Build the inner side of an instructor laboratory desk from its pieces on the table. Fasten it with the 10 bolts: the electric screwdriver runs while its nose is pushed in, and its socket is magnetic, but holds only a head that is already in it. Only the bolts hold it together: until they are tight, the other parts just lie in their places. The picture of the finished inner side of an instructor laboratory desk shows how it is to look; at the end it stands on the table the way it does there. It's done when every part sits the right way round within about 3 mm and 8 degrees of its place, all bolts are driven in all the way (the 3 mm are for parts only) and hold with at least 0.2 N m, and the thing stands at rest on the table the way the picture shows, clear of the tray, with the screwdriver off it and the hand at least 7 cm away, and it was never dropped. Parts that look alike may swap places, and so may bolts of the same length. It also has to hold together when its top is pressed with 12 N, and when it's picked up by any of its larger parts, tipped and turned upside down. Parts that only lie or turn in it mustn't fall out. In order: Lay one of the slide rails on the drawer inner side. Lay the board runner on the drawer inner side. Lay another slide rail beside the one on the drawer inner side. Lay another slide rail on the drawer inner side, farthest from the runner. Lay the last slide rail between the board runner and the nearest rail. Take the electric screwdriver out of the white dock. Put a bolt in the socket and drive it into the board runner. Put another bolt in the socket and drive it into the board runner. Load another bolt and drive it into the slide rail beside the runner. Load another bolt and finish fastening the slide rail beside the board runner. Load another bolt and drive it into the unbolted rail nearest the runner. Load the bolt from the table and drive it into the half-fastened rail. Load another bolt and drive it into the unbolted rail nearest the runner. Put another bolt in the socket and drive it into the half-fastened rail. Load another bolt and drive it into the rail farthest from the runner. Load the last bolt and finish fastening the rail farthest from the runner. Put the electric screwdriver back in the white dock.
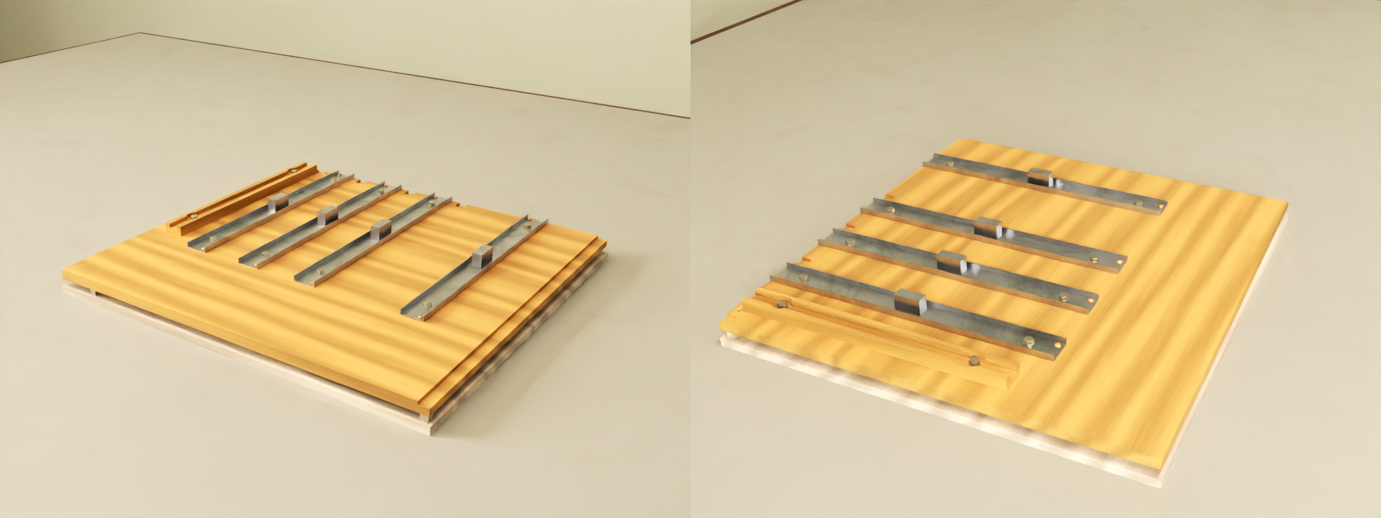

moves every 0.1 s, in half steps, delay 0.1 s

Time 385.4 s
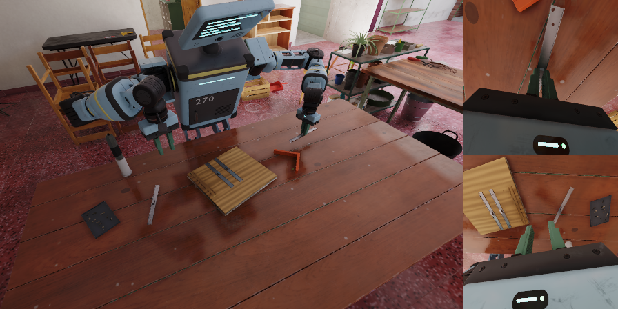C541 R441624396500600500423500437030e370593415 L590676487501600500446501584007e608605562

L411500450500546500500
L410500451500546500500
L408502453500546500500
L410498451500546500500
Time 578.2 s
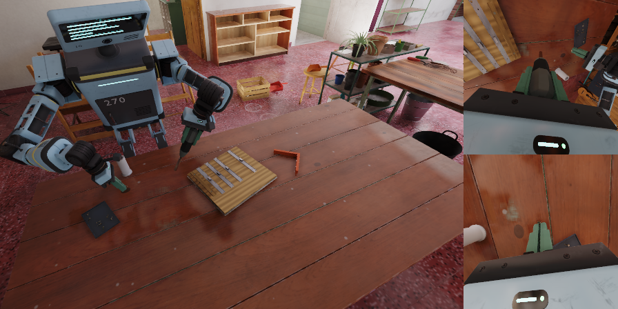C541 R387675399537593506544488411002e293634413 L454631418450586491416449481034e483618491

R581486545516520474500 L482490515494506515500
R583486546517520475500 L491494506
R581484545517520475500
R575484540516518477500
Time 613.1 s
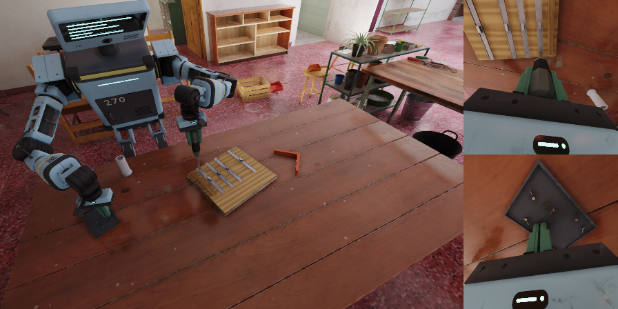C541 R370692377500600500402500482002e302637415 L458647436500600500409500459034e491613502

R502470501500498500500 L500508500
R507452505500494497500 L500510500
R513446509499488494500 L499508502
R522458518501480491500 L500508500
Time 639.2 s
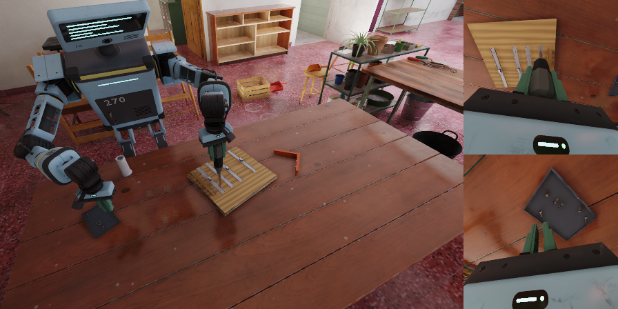C541 R376682376500600500401500487011e307633413 L484640404500600500409500458034e475600479

R500510500
R499502502500500500500
hold
R500500500
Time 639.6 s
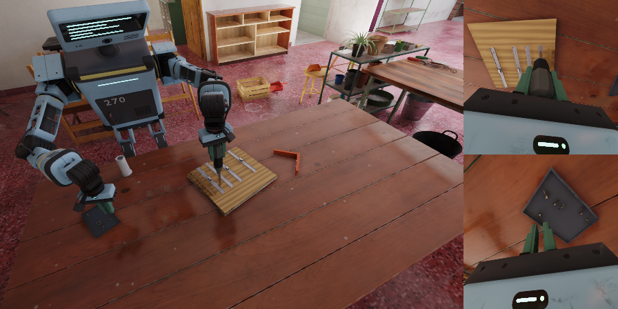C541 R376684376500600500401500487011e308634413 L484640404500600500409500458034e475600479

hold
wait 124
R498500499 L500500500
R500506493 L499508502
R500514486 L499516504
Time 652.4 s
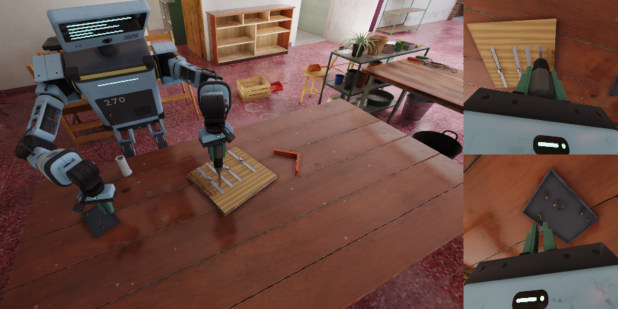C541 R376684376500600500401500487011e308634413 L484641404500600500409500458034e475600479

R501522481500502500500 L500518503
R502524480 L499516502
R502524487 L497510500
R500520493 L500508500
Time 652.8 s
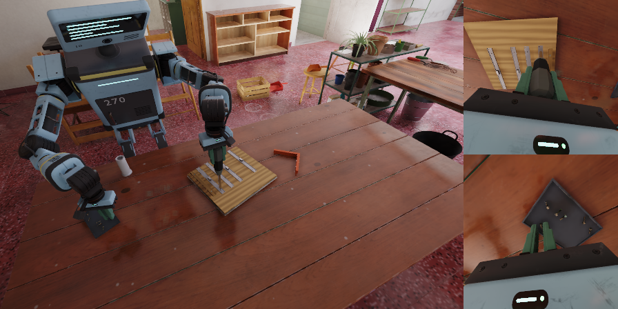C541 R376689372500600500401500488011e311634413 L484645405500600500409500458034e476603480

R500516497 L500506500
R500510500 L500504500
hold
R500500500500500500496
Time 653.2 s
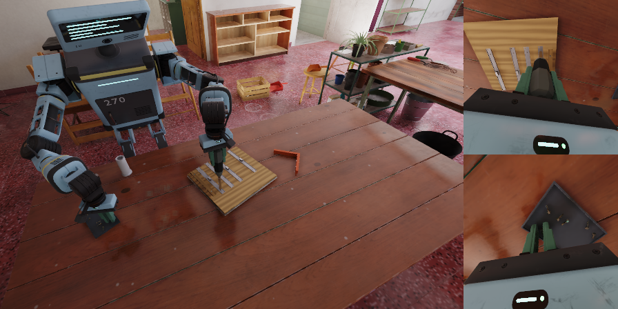C541 R376692371500600500401500488011e312635414 L484647404500600500409500458034e476604480

R500500500 L499498502
hold
hold
hold
R500500500500500500497
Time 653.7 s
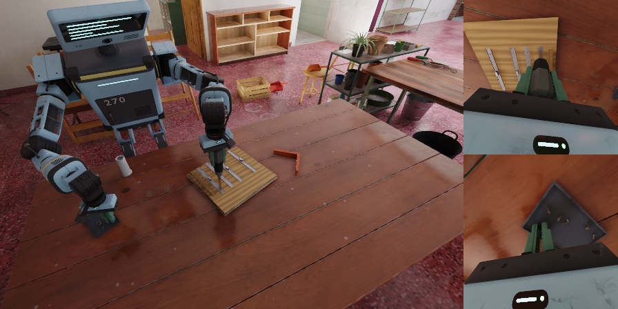C541 R376692371500600500401500488007e312635414 L484647405500600500409500458034e476604480

hold
hold
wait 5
Re495488494 Le479548485
hold
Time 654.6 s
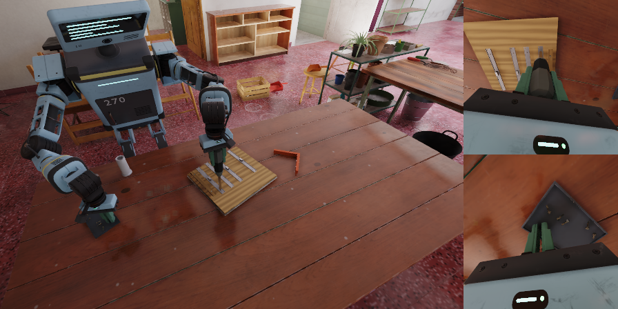C541 R376692371500600500401500488006e312635414 L484647405500600500409500458034e476604480

hold
hold
hold
hold
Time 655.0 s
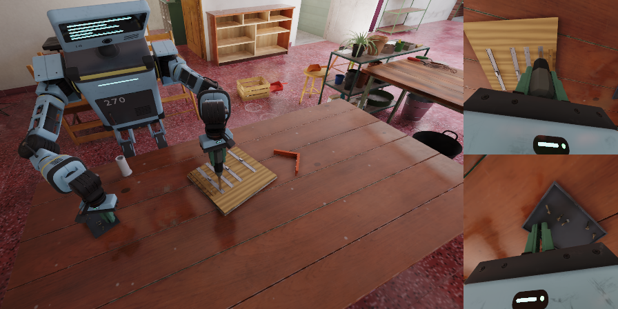C541 R376692371500600500401500488006e311633413 L484647405500600500409500459034e473610479

hold
R497498498 L500500500
R492498494 L500506500
R489498492 L500510500
R490500493 L500510500
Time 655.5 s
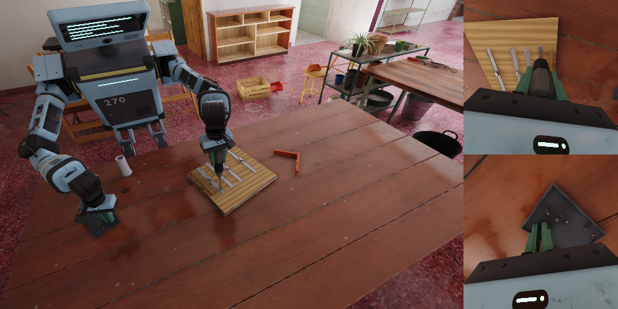C541 R375692370500600500401500488006e311633413 L484648405499600500409499458034e473611479

R493502495 L499508502
R498502499500500500505
R500500500500500500504 L500508500
R500500500
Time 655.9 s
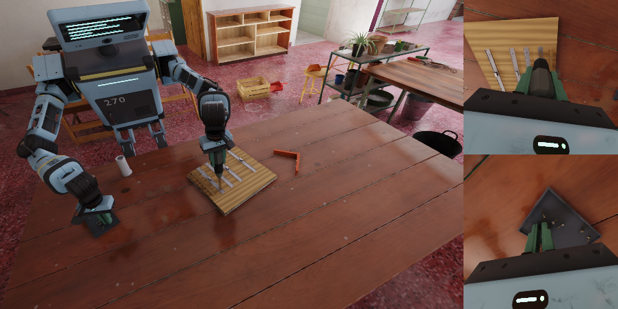C541 R374692370500600500401500488011e310633413 L484648405500600500409500459034e473611479

hold
hold
R500500503
R499500509
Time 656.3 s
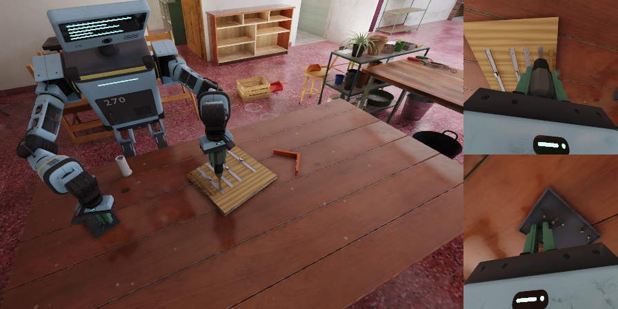C541 R374692370500600500401500488010e310633413 L484649404500600500409500458034e473611479

R498500513 L500508500
R499500516
R500500514
R499502509
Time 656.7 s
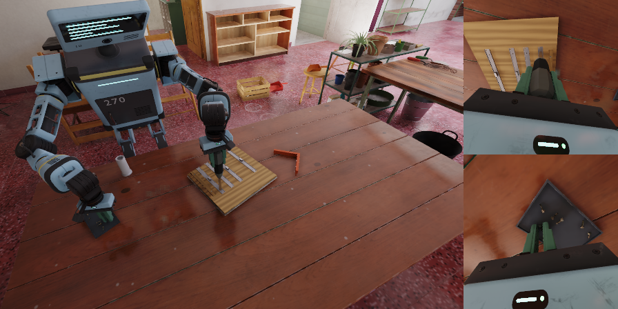C541 R373692372500600500401500488010e308634413 L484649404500600500409500458034e473611479

R499504504 L500508500
R500502503500500500490
hold
L500508500
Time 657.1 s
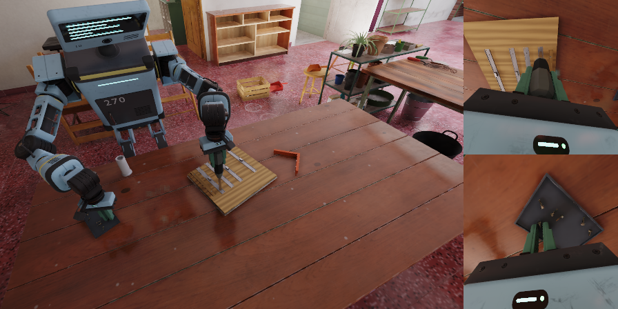C541 R373692374500600500401500488005e307635413 L484649404500600500409500458034e473611479

hold
hold
hold
L500508500
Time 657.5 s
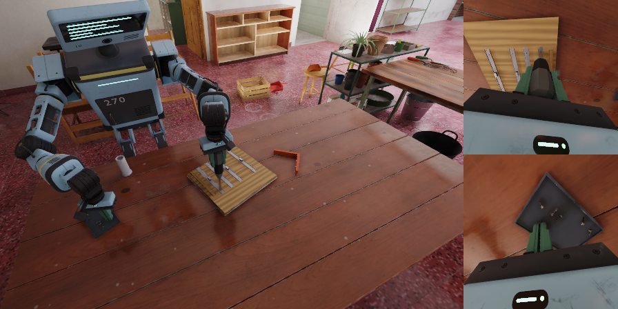C541 R373692374500600500401500488002e307635413 L484649404500600500409500458034e473611479

hold
hold
L500508500
hold
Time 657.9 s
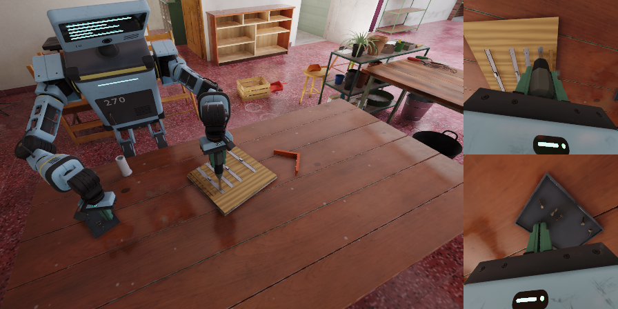C541 R373692374500600500401500488002e307635413 L484649404500600500409500458034e473611479

hold
L500508500
hold
L500510500
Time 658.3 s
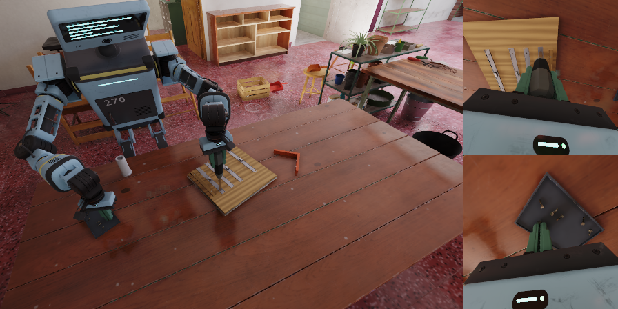C541 R373692374500600500401500488002e307635413 L484649404500600500409500458034e473611479

hold
hold
hold
hold
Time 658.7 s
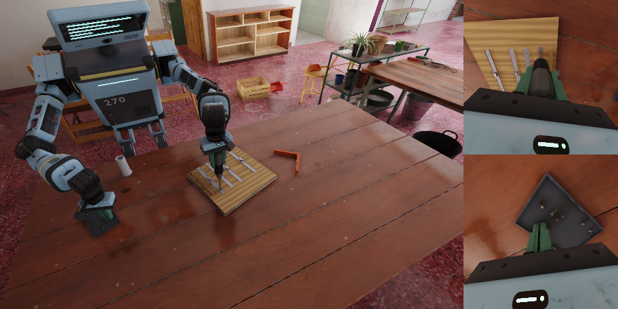C541 R373692374500600500401500488002e307635413 L484649404500600500409500458034e473612479

hold
L500510500
hold
hold
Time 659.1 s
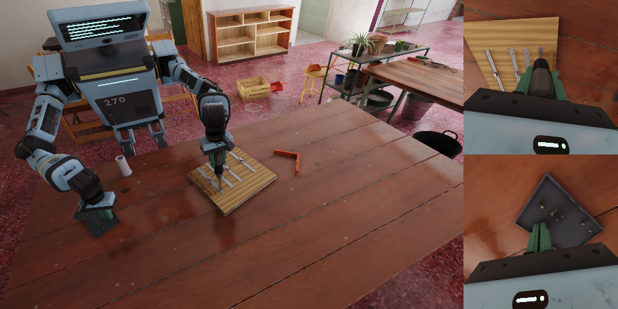C541 R373692374500600500401500488002e307635413 L484650404500600500409500458034e473612479

hold
hold
hold
hold
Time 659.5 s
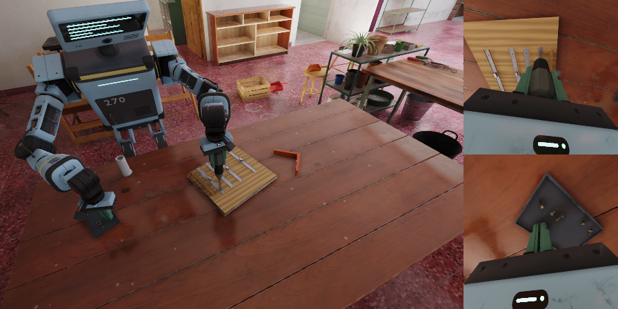C541 R373692374500600500401500488002e307635413 L484650404500600500409500458034e473612479

hold
hold
hold
hold
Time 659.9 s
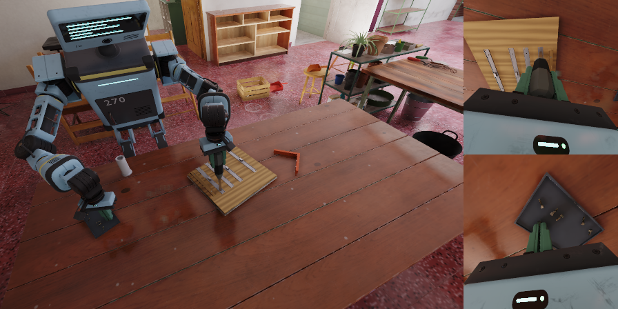C541 R373692374500600500401500488002e307635413 L484650404500600500409500458034e473612479

hold
hold
Re496482492 Le445572474
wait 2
R500502500 L500510500
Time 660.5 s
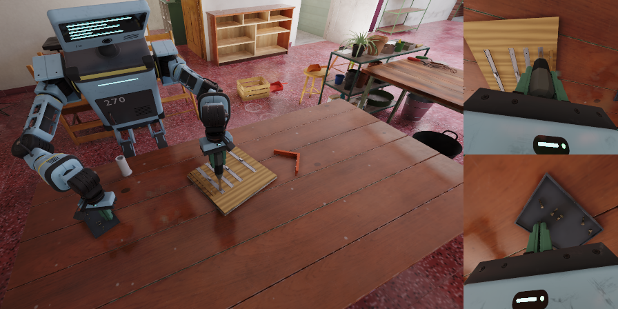C541 R373692374500600500401500488002e306632412 L484650404500600500409500458034e473612479

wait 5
R500500500 L502506501
R500488500 L502496501
R499470502 L502480501
R504452505501496498500 L495460504500502503500
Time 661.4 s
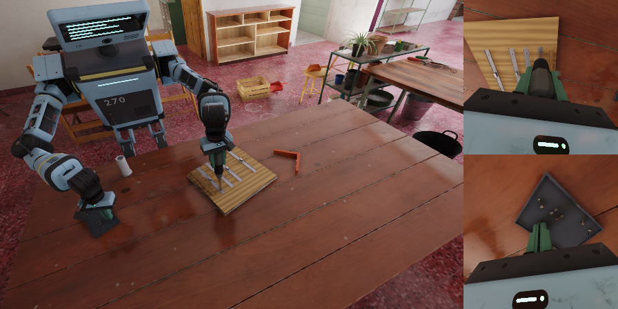C541 R373691374500600500401500488002e306632412 L484649404500600500409500458034e473612479

R512442511502488494500 L485436507500504507500
R526450526501474488500 L468442514496506517500e516480511
R541468539501460481500 L455458522494510523500e529488528
R548480546499452477500 L449472528493512527500e533494533
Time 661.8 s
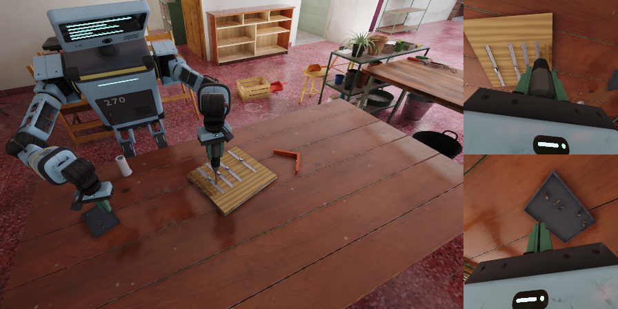C541 R376680377505600501403505478002e304629411 L480639406493600499408493461034e475608479

R550484550497450476500 L446476528493512531500e532498535
R549490549496450475500 L446482528493512531500e531500536
R551490546494452474500 L446480528493512531500
R551488546490454473500 L444480527491512530500e523516530
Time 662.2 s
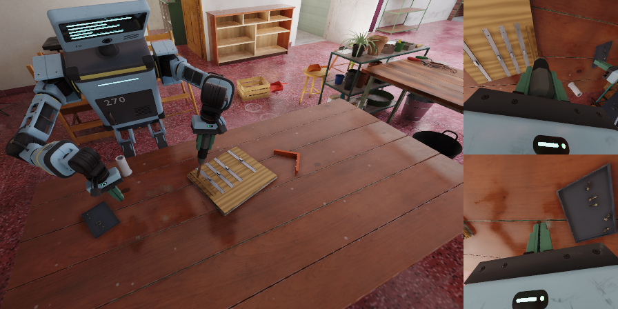C541 R387676387522598503420520443002e303630411 L469634412471596495409471470034e482607487

R552490548490454473500 L446482525490512532500
R550488547487454474500 L447480527489510529500
R549486544484454474500 L450478523489510529500
R549490544482454473500 L460486518491508523500
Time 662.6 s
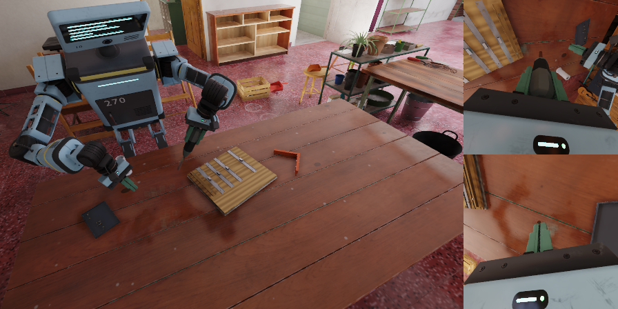C541 R399674397539592506450526418002e303634412 L457630418450586491416450481034e486612494

R551490546481456472500 L474490513494506515500
R549488544478458472500 L487494508
R547486545478460472500
R543486543478462472500
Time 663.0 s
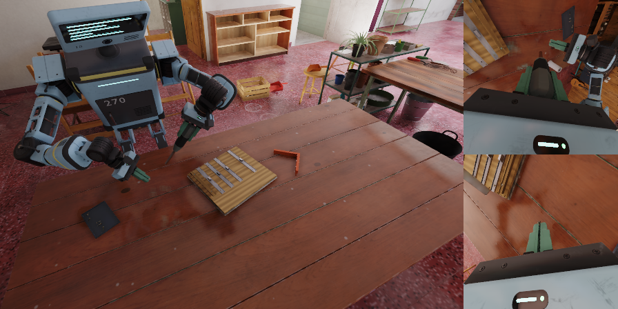C541 R410671407555583508486519403002e304637414 L451628421440579490422439487034e487616496

R540486540477468474500 L498498499500500503500
R531490532481476482500
R521496519488484489500
R510498510495492494500
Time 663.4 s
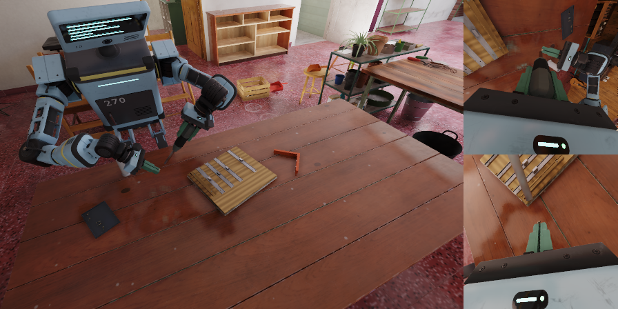C541 R418668416567574510512502401002e306640416 L450628421439579491422438487034e487616496

hold
R500500500
hold
hold
hold
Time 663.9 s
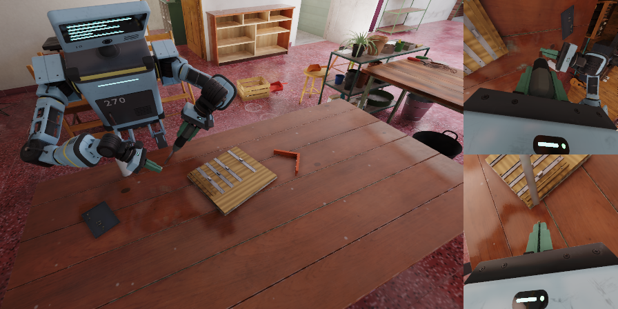C541 R420668417568572511516500401002e306641416 L450628421439579490422439487034e487616496

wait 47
R502498501
R508490499
R514480498
R517478500 L502498501
R517480500
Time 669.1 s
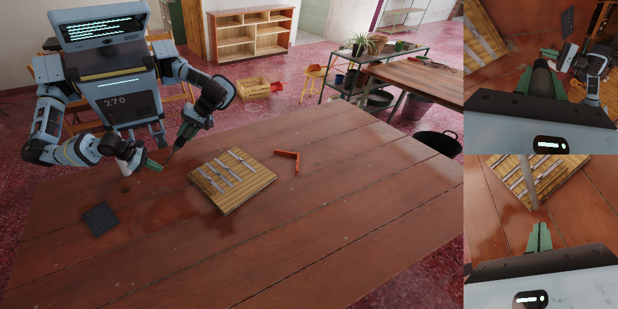C541 R421666417568572511516500401002e308640416 L450628421439579490422439487034e487616496

R513482499
R509486501
R508488503
R507488500
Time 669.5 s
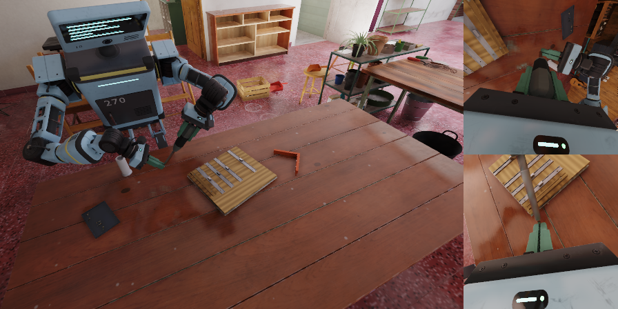C541 R424662417568572511516500401002e311638415 L451628421439579490422439487034e487616496

R507490500
R509488501
R509486501
hold
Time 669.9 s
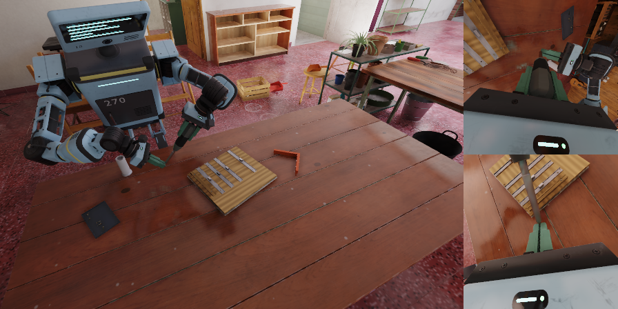C541 R426661417567573510516500401002e313637415 L451628421439579490422439487034e487616496

R506490502
hold
hold
R503492502
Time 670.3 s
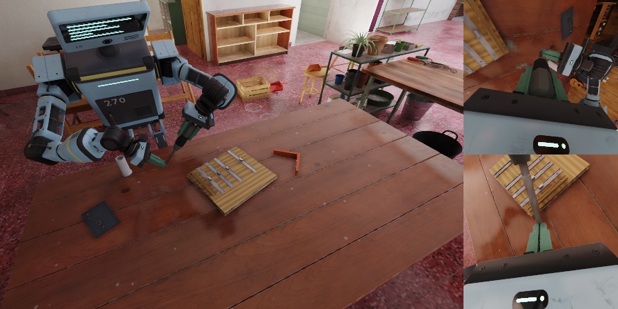C541 R426660417567573510516500401002e314636415 L451627421439579490422438487034e487616497

R499498502 L494504501500500500500
R497500500
R497500500 L496504499
hold
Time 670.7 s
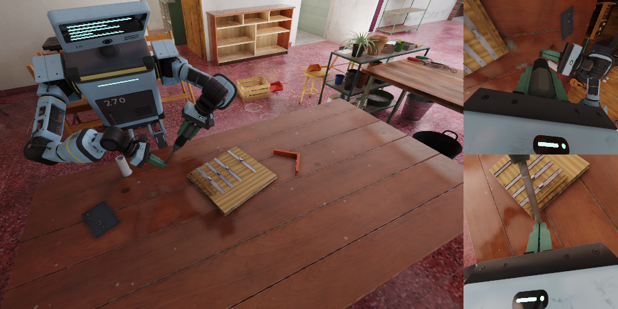C541 R426661417567573510516500401002e313637415 L451628421439579490422438487034e487616497

hold
R502496501
Re503512510
hold
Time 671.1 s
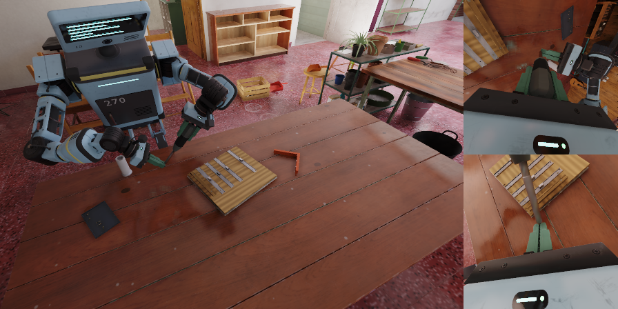C541 R425661417568573510516500401002e313637415 L451628421439579490422438487034e487616496

hold
hold
hold
hold
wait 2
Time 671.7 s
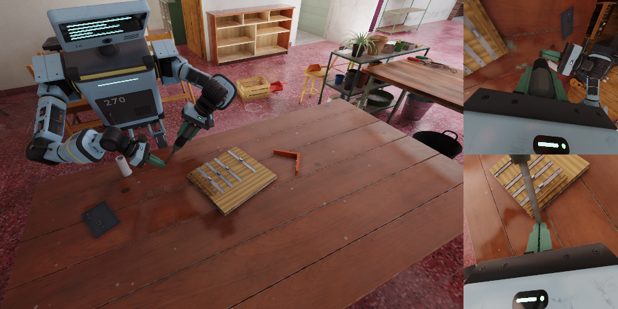C541 R425661417568573510516500401002e313639416 L451628421439579490422438487034e487616497

hold
hold
hold
hold
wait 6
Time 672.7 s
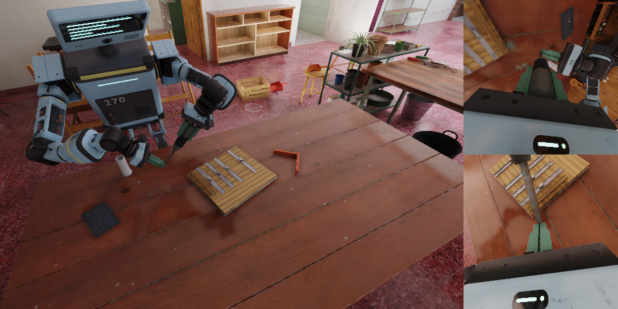C541 R425661417568573510516500401002e313639416 L451628421439579490422438487034e487616497

hold
hold
hold
hold
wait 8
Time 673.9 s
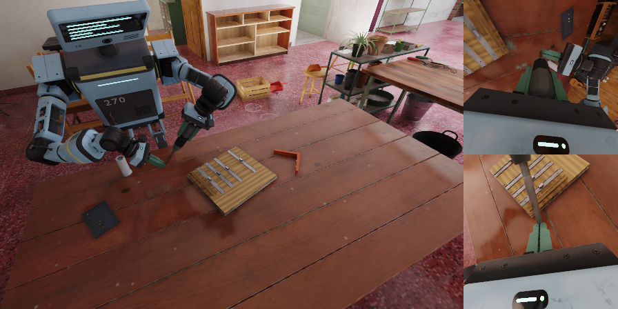C541 R425661417568573510516500401002e313639416 L451628421439579490422438487034e487616497

hold
hold
hold
hold
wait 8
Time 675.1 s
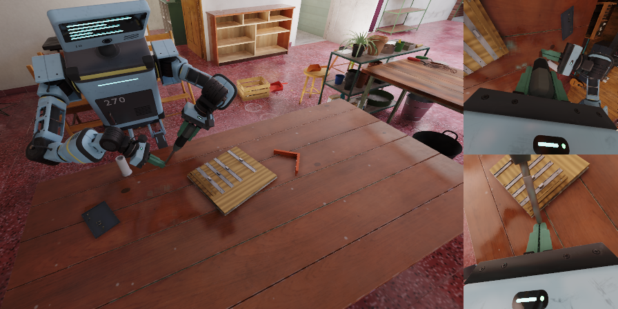C541 R425661417568573510516500401002e313638416 L451628421439579490422439487034e487616497

hold
hold
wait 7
R502498501501500498514
R502500501501500498509
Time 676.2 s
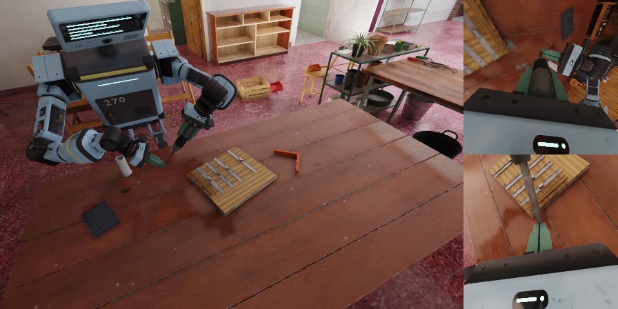C541 R425661417568573511516500401002e313638416 L451628421439579490422439487034e487616497

R499502502
hold
L500494500
R491510499499500502500
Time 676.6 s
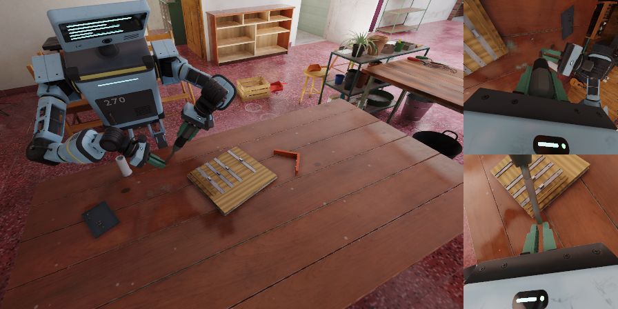C541 R425661417568572511516500401011e313639416 L450628421439579490422439487034e487616496

R481522496497498500500
R467528484489490505500
R454526468480480511500 L500496503
R449522454472468512500 L506498509502498494500
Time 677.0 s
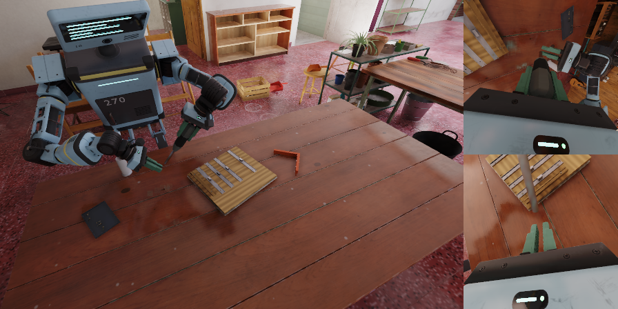C541 R420666415566575510521495402011e309640416 L450628421439579490422439487034e487616497

R447518446467460516500 L511502515505496486500
R449514440467458519500 L518506527508494481500
R450512438467456519500 L524510536510490475500
R448512439469454520500 L528512539511488471500
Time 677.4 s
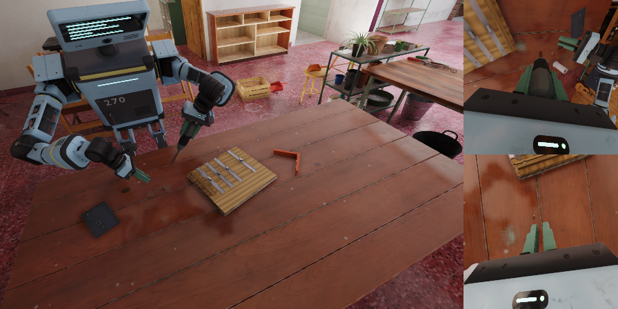C541 R409670402553584508550477417011e305633413 L453629425450586492416449481034e488614499

R446512441471454521500 L530510538511488471500e517476524
R446512438473452520500 L530508538511488471500e519466528
R444514437476450520500 L530508538509488470500e518462527
R446512438479450519500 L528508537509488470500e515462528
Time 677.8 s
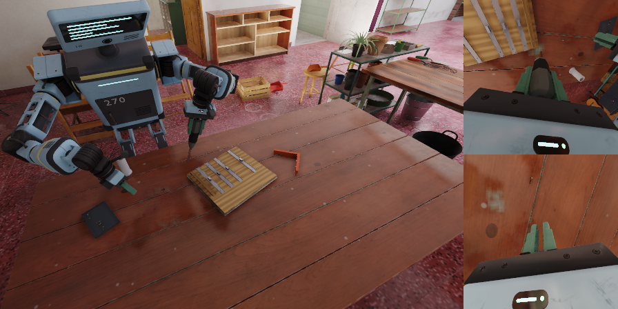C541 R397672389537593506579472446011e303626410 L460632434472596495409472470034e493610505

R445512439481450521500 L528508537509488470500e513464526
R446510441482448522500 L526514536508490471500e512470525
R447514443484448523500 L523520533506490475500
R448510442485448521500 L515520520501494484500
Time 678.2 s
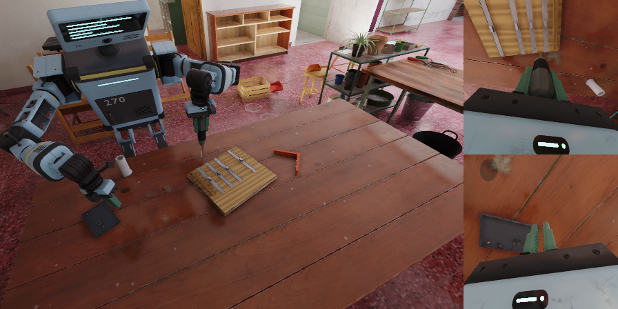C541 R385675375520598503597481485011e304621408 L466636442495600499408495461034e495602511

R447512443490448522500 L506524509502498494500
R456518452493454520500 L500516503
R467522460494462515500
R480526473496478509500 L500498500
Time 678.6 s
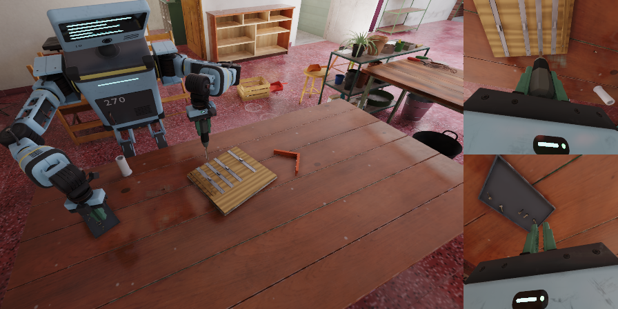C541 R374679364504600501598496521011e309617408 L467640444500600500409500459034e496603513

R491528489497492505500
R497520498499498502500
R500506500
hold
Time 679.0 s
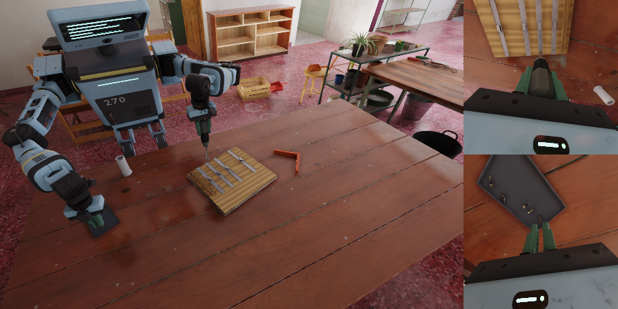C541 R372683361501600500596500528011e311619408 L467640444500600500409500459034e496603513

hold
hold
R500500500
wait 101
R498510503500498500500 L500506500
R497524508500496500500 L500516500
R497532508 L500520500
